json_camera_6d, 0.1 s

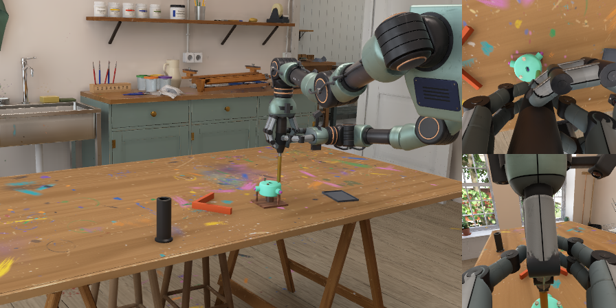R 164 -55 1869, -96 3 -29, -29 -21 93, 29, tips 0 -21 145, 12 24 146, -12 24 147. L 159 -34 1875, -3 98 22, 95 -5 32, 23, tips 0 20 145, 12 -20 146, -12 -20 146. Base. Camera 553, 3 -98 -21
{"right": {"position": [0.164, -0.055, 1.869], "rotation": [0.034, -0.977, -0.209, -0.293, -0.210, 0.933], "gripper": 0.029, "thumb": [0.000, -0.021, 0.145], "index": [0.012, 0.024, 0.146], "middle": [-0.012, 0.024, 0.147]}, "left": {"position": [0.159, -0.034, 1.875], "rotation": [-0.325, -0.215, 0.921, 0.945, -0.045, 0.323], "gripper": 0.023, "thumb": [0.000, 0.020, 0.145], "index": [0.012, -0.020, 0.146], "middle": [-0.012, -0.020, 0.146]}, "base": [0.000, 0.000, 0.000]}

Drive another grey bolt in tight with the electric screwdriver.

{"right": {"position": [0.164, -0.054, 1.869], "rotation": [0.033, -0.978, -0.208, -0.294, -0.208, 0.933], "gripper": 0.014, "thumb": [0.000, -0.011, 0.142], "index": [0.012, 0.013, 0.143], "middle": [-0.012, 0.013, 0.144]}, "left": {"position": [0.159, -0.031, 1.875], "rotation": [-0.325, -0.212, 0.922, 0.945, -0.049, 0.322], "gripper": 0.008, "thumb": [0.000, 0.008, 0.140], "index": [0.012, -0.010, 0.143], "middle": [-0.012, -0.010, 0.144]}, "base": [0.000, 0.000, 0.000]}
